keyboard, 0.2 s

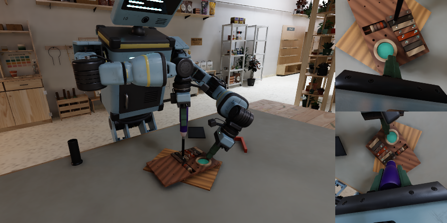R 53 270 695, 3 100 1, 3 1 -100, 34. L 162 429 693, -53 84 6, 12 1 99, 0. Base. Camera 472, -1 31 95, 100 3 0

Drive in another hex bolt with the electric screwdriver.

R> f1 s2 x14
